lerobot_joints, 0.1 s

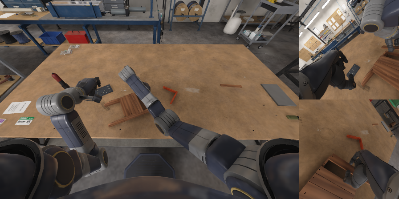R joints -35 55 -7 47 -22 -106 98, 544 53 108, -6 17 -98, 42 -89 -18, 11, tips 18 30 106, 17 66 108, 6 45 63, -10 43 56, -22 42 51. L joints 29 16 -8 133 19 -92 -9, 449 271 255, 35 0 -94, -94 0 -35, 27, tips 16 -18 106, 16 -76 107, 6 -44 74, -10 -40 66, -21 -39 60. Torso joints 579. Base. Head 0 55. Camera 105 2 670, 57 0 -82, 0 -100 0
{"right_j1.pos": -35.0, "right_j2.pos": 55.2, "right_j3.pos": -6.7, "right_j4.pos": 46.9, "right_j5.pos": -21.7, "right_j6.pos": -106.2, "right_j7.pos": 98.3, "right_grip.pos": 11, "right_thumb_x.pos": 17.6, "right_thumb_y.pos": 29.7, "right_thumb_z.pos": 106.4, "right_index_x.pos": 17.4, "right_index_y.pos": 65.9, "right_index_z.pos": 107.7, "right_middle_x.pos": 6.2, "right_middle_y.pos": 44.9, "right_middle_z.pos": 62.6, "right_ring_x.pos": -10.2, "right_ring_y.pos": 43.2, "right_ring_z.pos": 55.8, "right_little_x.pos": -21.8, "right_little_y.pos": 41.9, "right_little_z.pos": 50.6, "left_j1.pos": 29.2, "left_j2.pos": 15.8, "left_j3.pos": -8.1, "left_j4.pos": 132.5, "left_j5.pos": 19.1, "left_j6.pos": -92.0, "left_j7.pos": -9.3, "left_grip.pos": 28, "left_thumb_x.pos": 16.4, "left_thumb_y.pos": -18.1, "left_thumb_z.pos": 106.2, "left_index_x.pos": 16.2, "left_index_y.pos": -75.8, "left_index_z.pos": 107.4, "left_middle_x.pos": 6.4, "left_middle_y.pos": -43.9, "left_middle_z.pos": 73.8, "left_ring_x.pos": -10.3, "left_ring_y.pos": -40.0, "left_ring_z.pos": 65.7, "left_little_x.pos": -20.8, "left_little_y.pos": -38.8, "left_little_z.pos": 59.7, "t1.pos": 579.3, "forward.pos": 0.0, "left.pos": 0.0, "turn_left.pos": 0.0, "pan.pos": -0.1, "tilt.pos": 54.9}

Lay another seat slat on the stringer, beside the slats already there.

{"right_j1.pos": -37.1, "right_j2.pos": 56.9, "right_j3.pos": -5.6, "right_j4.pos": 40.3, "right_j5.pos": -21.1, "right_j6.pos": -103.2, "right_j7.pos": 103.1, "right_grip.pos": 0, "right_thumb_x.pos": 18.3, "right_thumb_y.pos": 41.4, "right_thumb_z.pos": 100.5, "right_index_x.pos": 19.5, "right_index_y.pos": 54.1, "right_index_z.pos": 101.9, "right_middle_x.pos": 6.2, "right_middle_y.pos": 44.9, "right_middle_z.pos": 62.5, "right_ring_x.pos": -10.7, "right_ring_y.pos": 42.6, "right_ring_z.pos": 55.6, "right_little_x.pos": -22.1, "right_little_y.pos": 41.9, "right_little_z.pos": 50.5, "left_j1.pos": 29.1, "left_j2.pos": 15.9, "left_j3.pos": -8.2, "left_j4.pos": 132.5, "left_j5.pos": 19.1, "left_j6.pos": -92.0, "left_j7.pos": -9.2, "left_grip.pos": 28, "left_thumb_x.pos": 16.2, "left_thumb_y.pos": -18.3, "left_thumb_z.pos": 106.7, "left_index_x.pos": 15.6, "left_index_y.pos": -75.7, "left_index_z.pos": 107.4, "left_middle_x.pos": 6.4, "left_middle_y.pos": -43.9, "left_middle_z.pos": 73.9, "left_ring_x.pos": -10.3, "left_ring_y.pos": -40.0, "left_ring_z.pos": 65.6, "left_little_x.pos": -20.6, "left_little_y.pos": -38.8, "left_little_z.pos": 59.8, "t1.pos": 579.2, "forward.pos": 0.0, "left.pos": -0.2, "turn_left.pos": 0.0, "pan.pos": -0.1, "tilt.pos": 54.9}
